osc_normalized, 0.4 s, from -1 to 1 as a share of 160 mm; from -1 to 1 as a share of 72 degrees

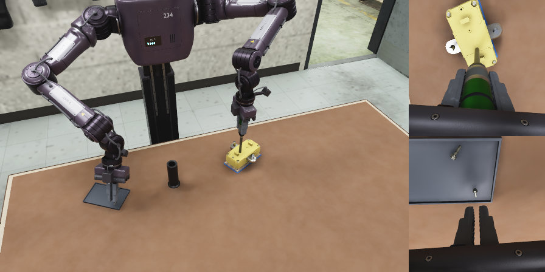R 542 -303 804, 37 -19 -91, 47 88 0, 7. L 476 214 941, 0 -3 -100, 100 0 0, 29. Base. Camera 1359 -214 1736, -72 23 -65, 31 95 -1

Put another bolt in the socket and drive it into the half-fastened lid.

[0.000, 0.000, 0.000, 0.000, 0.000, 0.000, 0.85, 0.000, 0.000, 0.000, 0.000, 0.000, 0.000, 1.00, 0.000, 0.000, 0.000]
